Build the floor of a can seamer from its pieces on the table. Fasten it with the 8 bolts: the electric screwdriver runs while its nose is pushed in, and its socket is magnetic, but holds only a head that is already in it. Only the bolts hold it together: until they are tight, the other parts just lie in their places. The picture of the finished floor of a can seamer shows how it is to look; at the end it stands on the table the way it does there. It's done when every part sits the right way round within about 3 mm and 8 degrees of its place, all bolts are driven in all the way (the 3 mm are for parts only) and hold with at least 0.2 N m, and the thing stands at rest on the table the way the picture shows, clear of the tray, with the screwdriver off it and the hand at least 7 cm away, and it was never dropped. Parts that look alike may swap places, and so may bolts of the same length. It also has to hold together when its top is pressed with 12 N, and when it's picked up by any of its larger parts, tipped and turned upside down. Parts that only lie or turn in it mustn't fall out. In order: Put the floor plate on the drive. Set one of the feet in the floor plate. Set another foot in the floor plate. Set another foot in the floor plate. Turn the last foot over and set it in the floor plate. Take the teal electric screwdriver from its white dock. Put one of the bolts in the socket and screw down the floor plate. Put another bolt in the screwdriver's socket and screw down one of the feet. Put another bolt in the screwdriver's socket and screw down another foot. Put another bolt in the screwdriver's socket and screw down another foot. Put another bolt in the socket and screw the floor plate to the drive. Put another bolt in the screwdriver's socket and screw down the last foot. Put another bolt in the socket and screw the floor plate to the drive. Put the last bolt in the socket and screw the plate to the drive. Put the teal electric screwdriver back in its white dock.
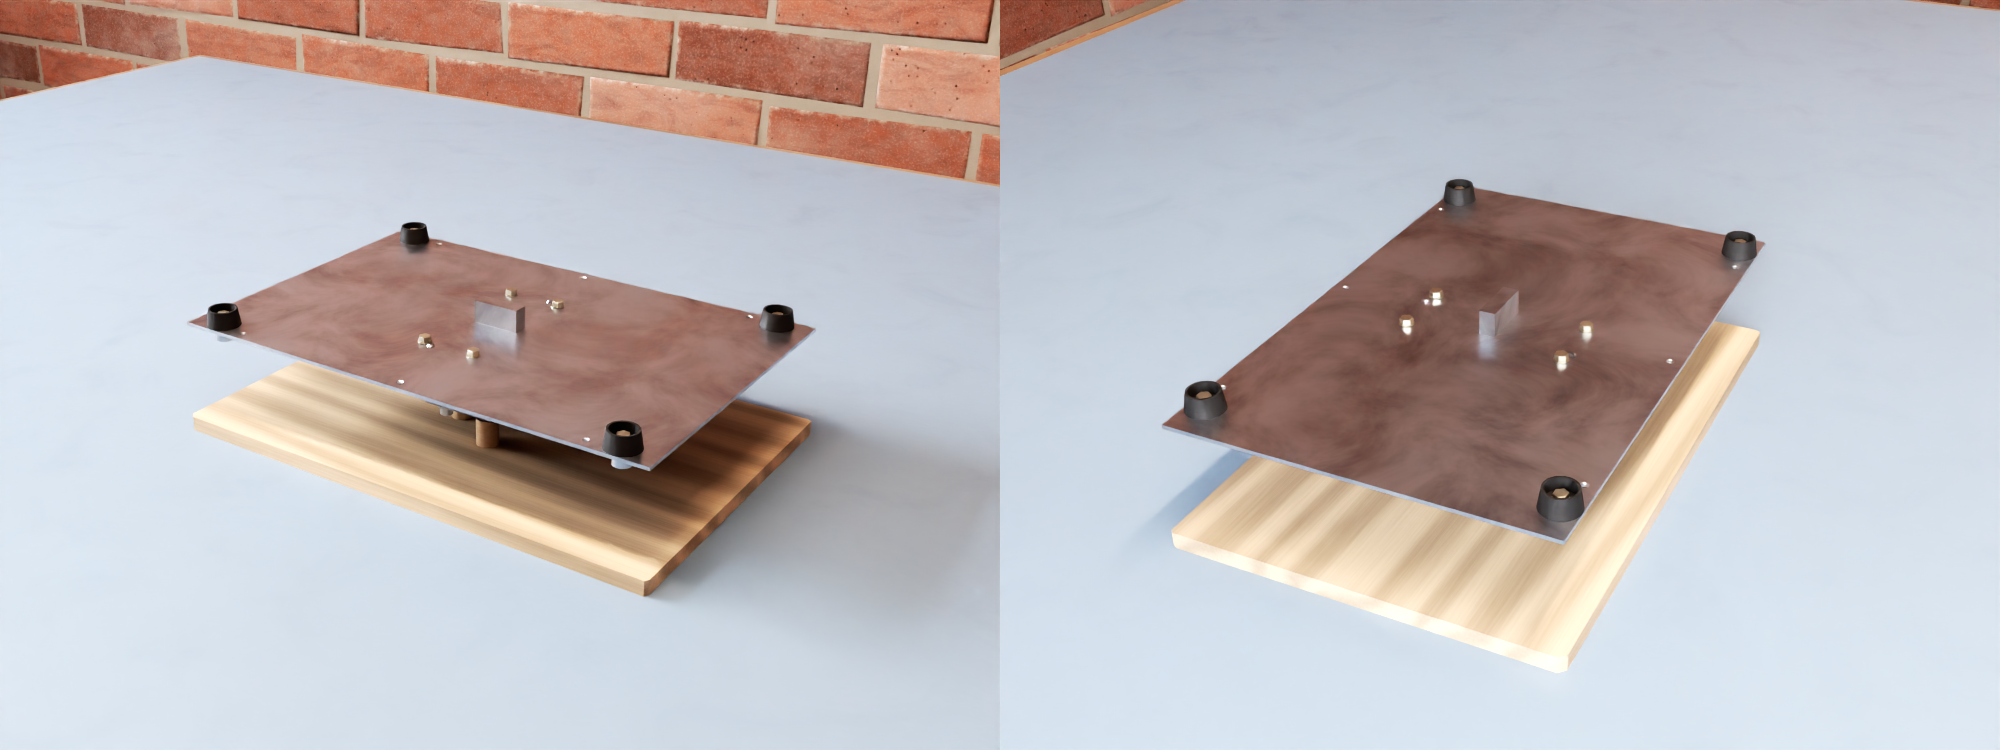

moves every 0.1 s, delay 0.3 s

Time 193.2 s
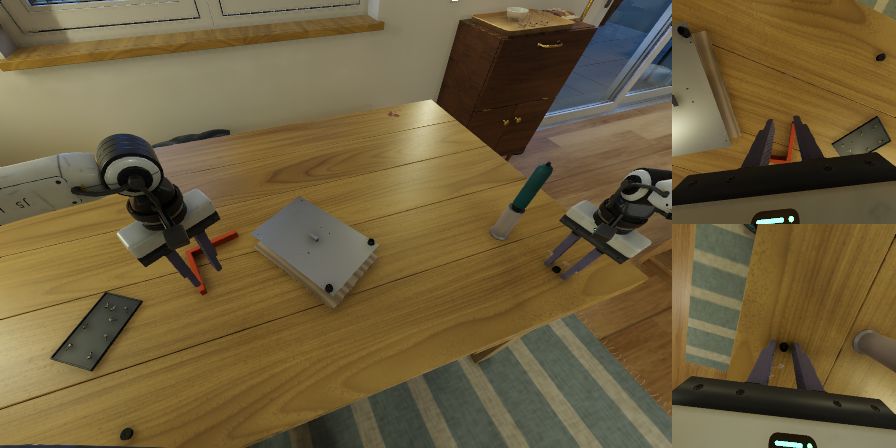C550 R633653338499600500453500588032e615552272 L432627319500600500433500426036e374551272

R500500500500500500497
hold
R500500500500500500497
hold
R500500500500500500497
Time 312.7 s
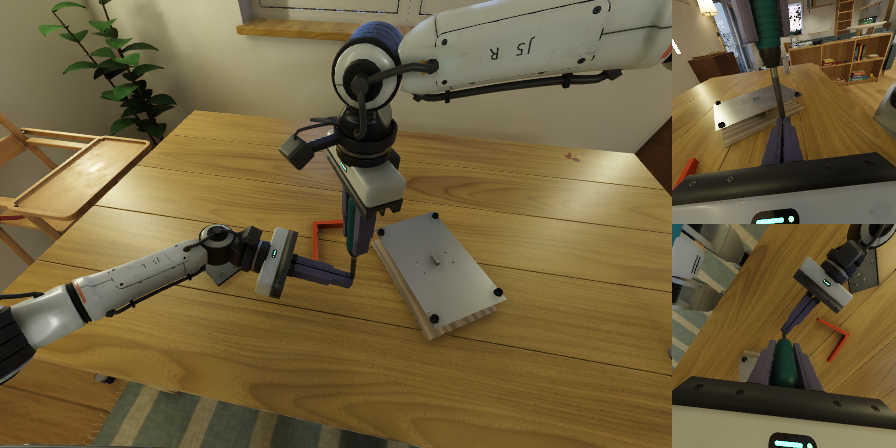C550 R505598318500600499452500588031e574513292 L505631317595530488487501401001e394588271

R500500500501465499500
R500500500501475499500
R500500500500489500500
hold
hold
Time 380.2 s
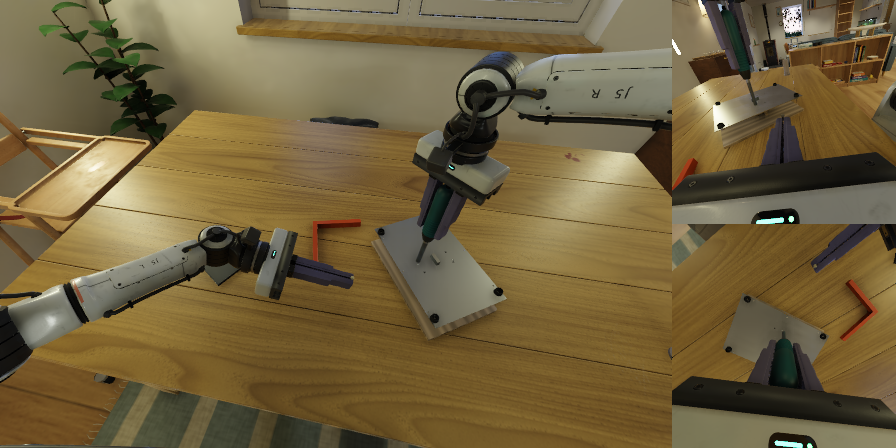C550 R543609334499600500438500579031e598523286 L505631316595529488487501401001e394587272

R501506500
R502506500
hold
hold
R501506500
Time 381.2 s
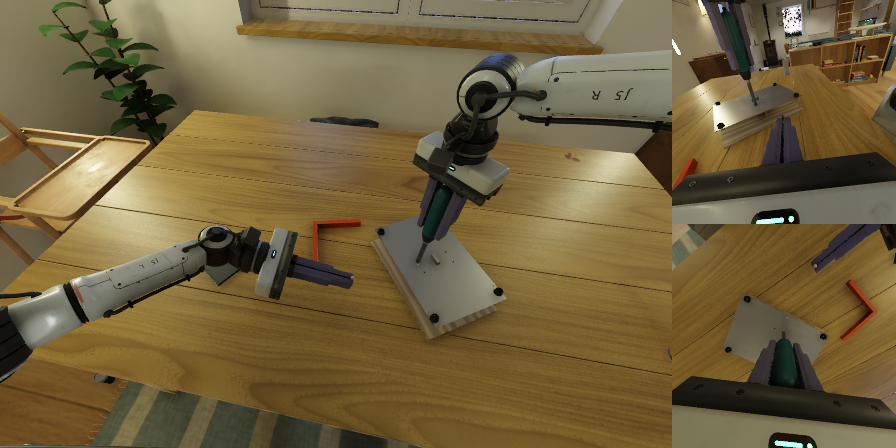C550 R543609334499600500438500579031e598524286 L505631316595529488487501401001e394587272

hold
hold
hold
hold
hold
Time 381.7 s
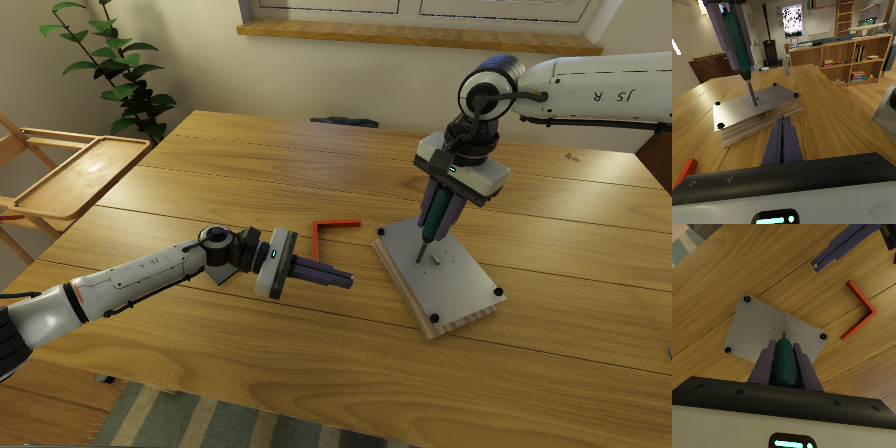C550 R543609334499600500438499579031e599524285 L505631316595529488487501401001e394587272

R501506500
hold
hold
hold
hold
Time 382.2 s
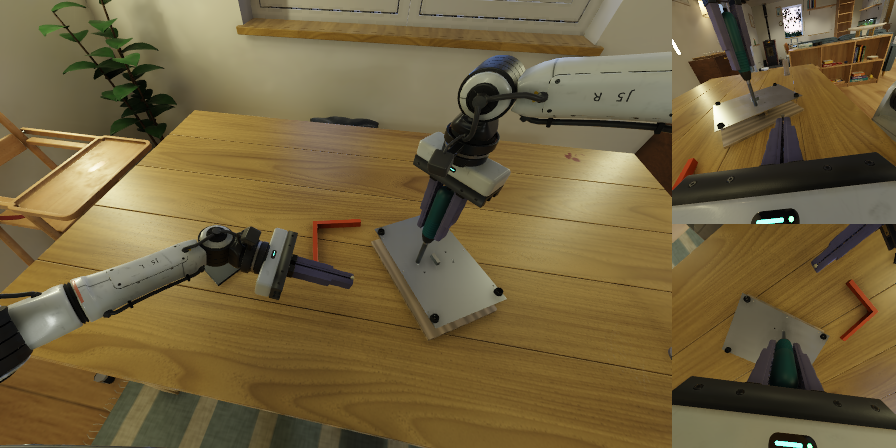C550 R543610334499600500438499578031e598524285 L505631316595529488487501401001e394587272

hold
hold
hold
hold
hold
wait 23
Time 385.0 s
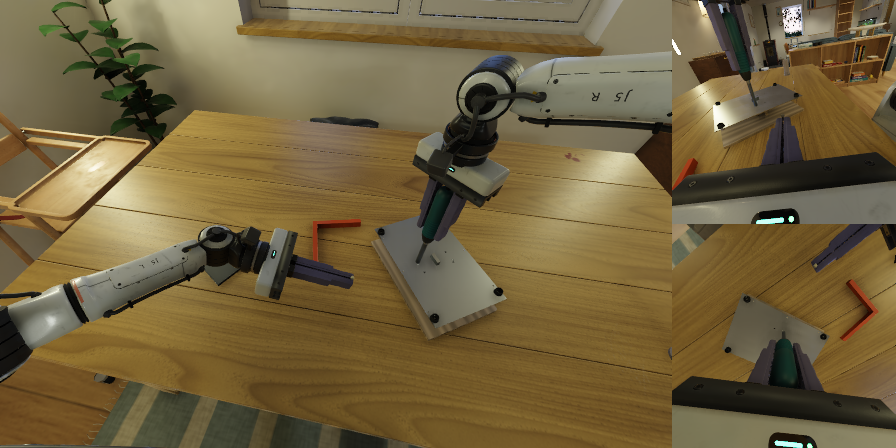C550 R543610334499600500438500579031e598524286 L505631316595529488487501401001e394587272

hold
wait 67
R502503500
R501498501
R500491501
R500485501
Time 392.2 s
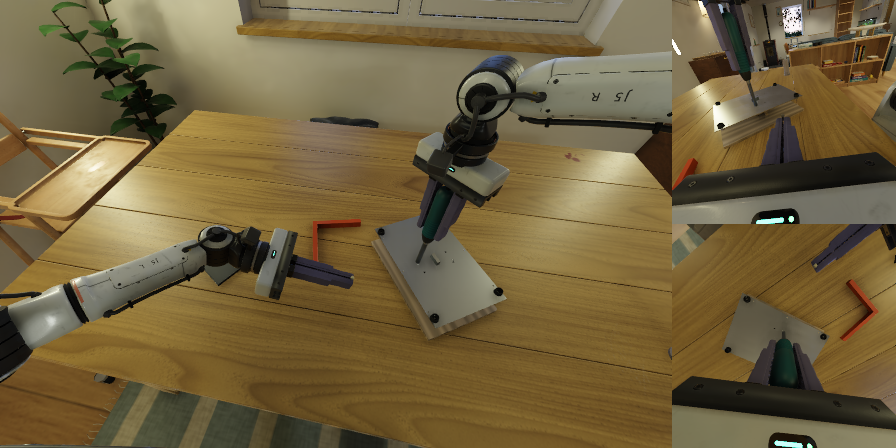C550 R543610334499600500438500579031e598524286 L505631316595529488487501401001e394587272

R499473500501499500500
R496466497501497500500e498482496
R490467495500492500500
R482476492499486500500
R477486491500483500500
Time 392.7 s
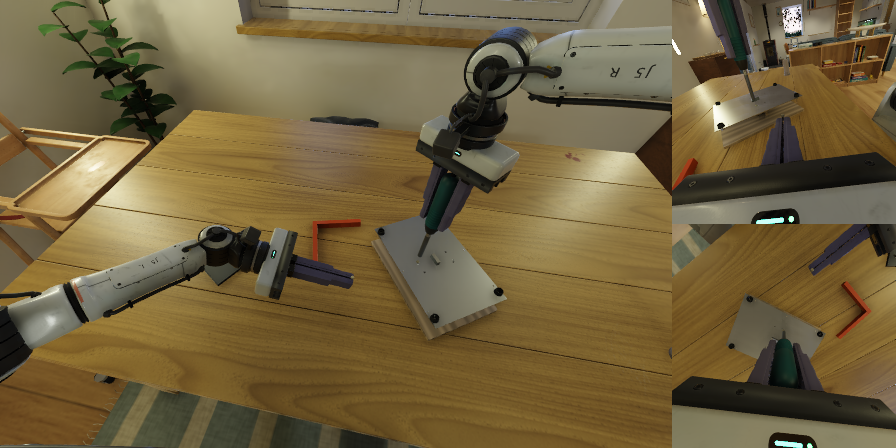C550 R543601334499600500437499578031e598521284 L505630316595529488487501401001e393587271

R476492490500482500500
R476494489500481500500
R476494489500481500500
R477494490500482500500
R476495490500482500500
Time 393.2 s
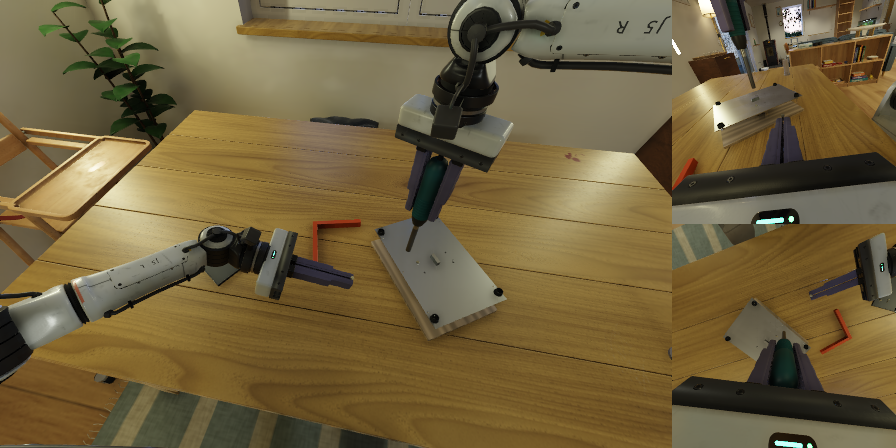C550 R532592329499600500418500557031e594516285 L505631316595529488487501401001e394587271

R476496490500482500500e485496506
R477496490500481500500
R477495490500481500500
R478496490499482500500
R478497490499482501500
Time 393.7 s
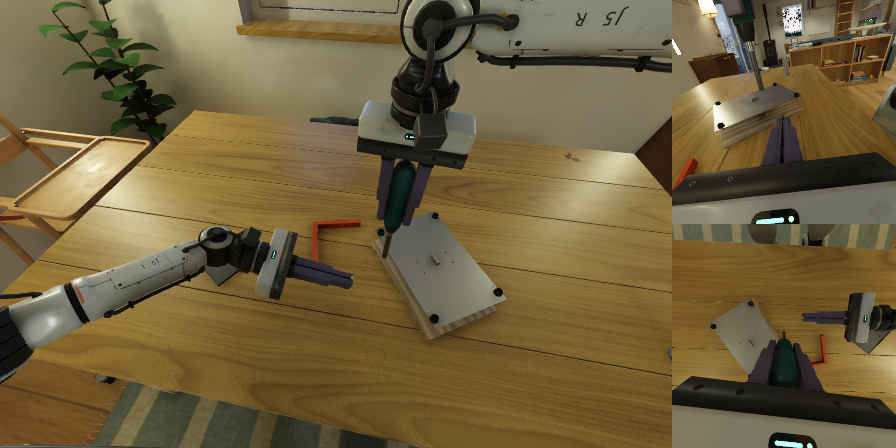C550 R518589323500600500402500521031e585514289 L505631316595529488487501401001e394587271

R478500490500483501500
R482505492501487500500
R489513495500492500500
R495513497500495500500
R498507499
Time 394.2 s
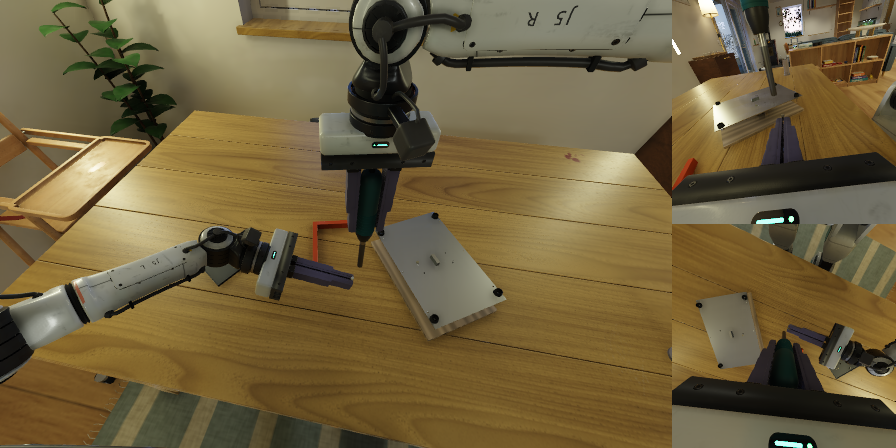C550 R507589318499600499400499492031e579515292 L505631316595529488487501401001e394587271

hold
R500499500
hold
hold
hold
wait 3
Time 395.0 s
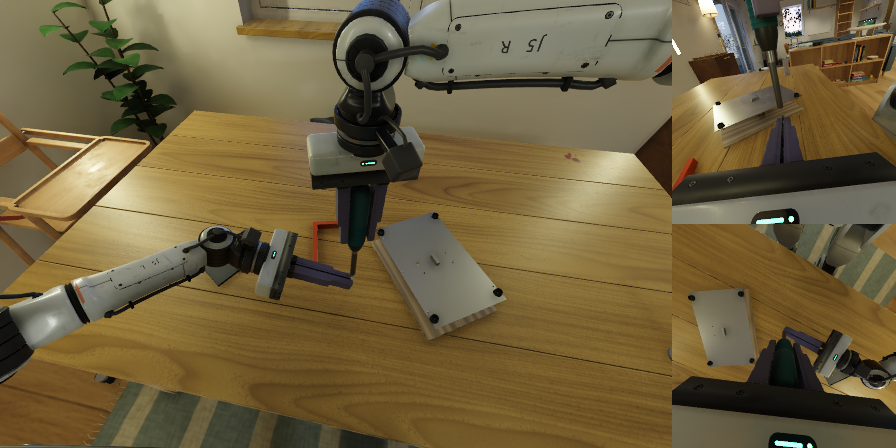C550 R505593317500600500401500486031e576517293 L505631316595529488487501401001e394587271

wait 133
R500501500
R500506499e499500500
R500510499
R499507499
R500505500
R500504500
R500503500500506500500
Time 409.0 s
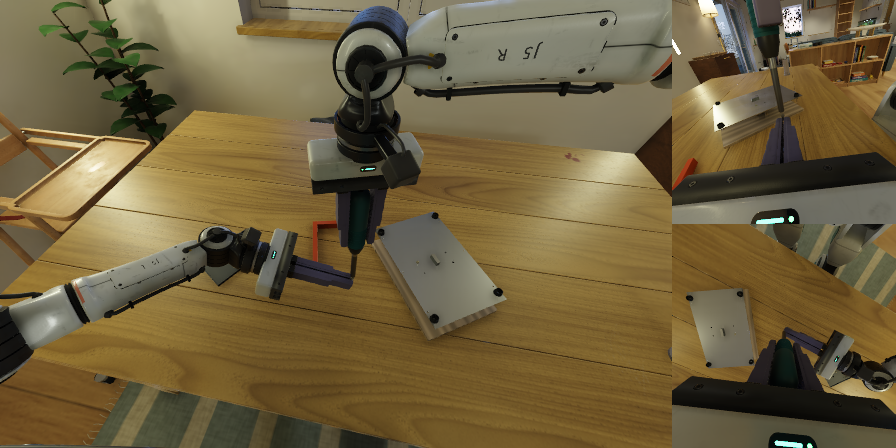C550 R505596317500600500401500486031e576518293 L505631316595529488487501401001e394587271

R500501500500519500500 L500499500500500500500
R500500500500530500500
R500500500500534500500e498493498
R500500500500534500500
R500500500500534500500
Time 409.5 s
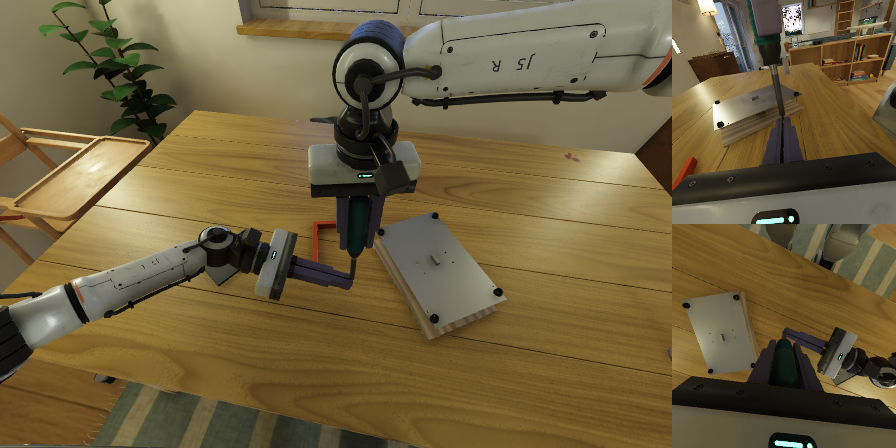C550 R505597317500600499400500499031e576518294 L505631316595530488487501401001e394587271

R500500500501534500500 L500498500
R500501500500535500500
R500501500500535500500e497491497
R500500500500534500500
R500500500500534500500
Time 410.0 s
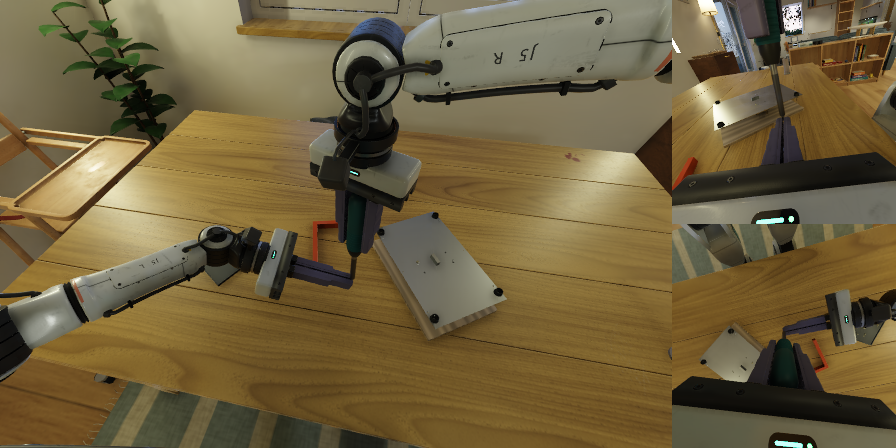C550 R505597317499600500423500564031e575514293 L505631316595530488487501401001e393587271

R500500501500534500500
R500500501500534500500
R500500500501535499500
R500500500501535499500e494489497
R500500500500534500500
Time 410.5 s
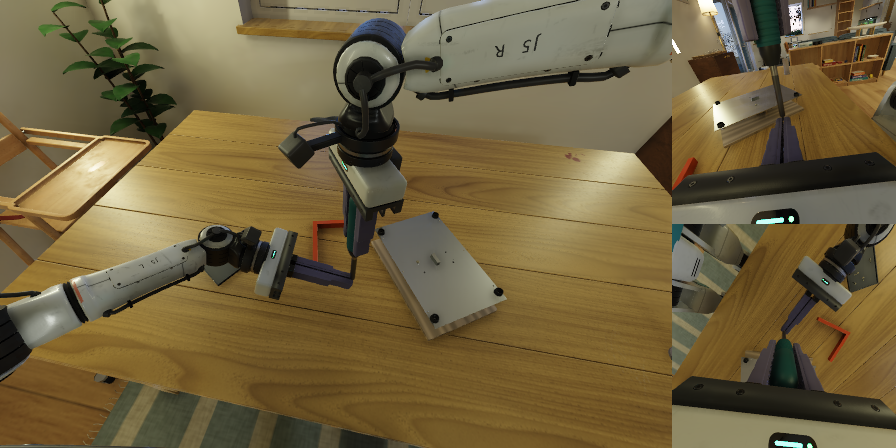C550 R505597317499600500478500598031e573510291 L505631316595530488487501401001e393587271

R500500500500529500500
R500500500501516500500
hold
R500500500500500500500
hold
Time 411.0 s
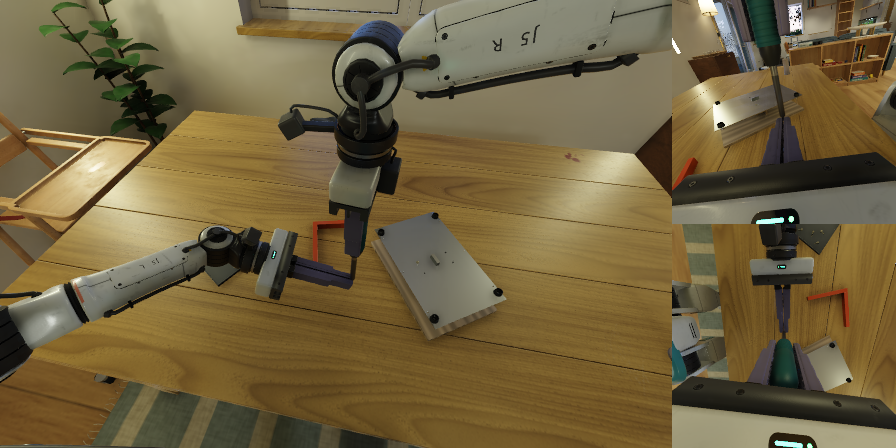C550 R505598317500600500534500594031e571507290 L505631316595530488487501401001e394587271

hold
hold
hold
hold
hold
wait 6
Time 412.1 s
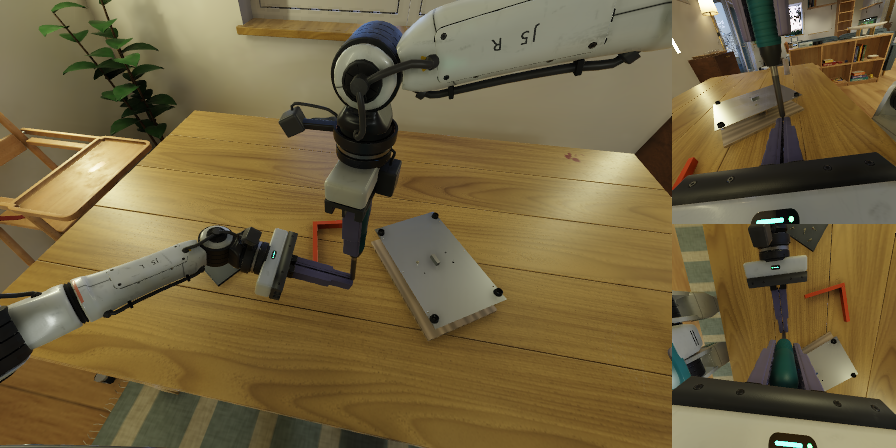C550 R505598317500600500537500593031e571507290 L505631316595530488487501401001e394587271

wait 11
R500500500500497500500
R500501500500493500500
R500501500500491500500
R500501500500491500500
R500501500500494500500
L500499500500500499514
L500499500500500499507
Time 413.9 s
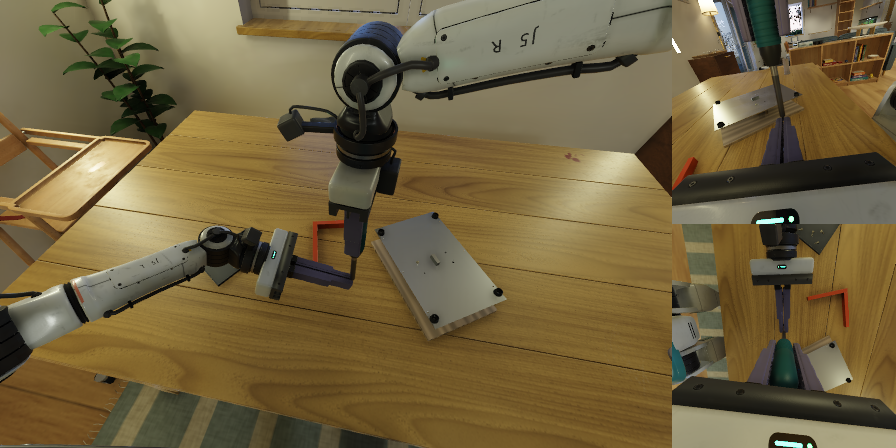C550 R505598317500600500528500596031e572507290 L505631316595530488487501401001e394587271

hold
hold
hold
hold
hold
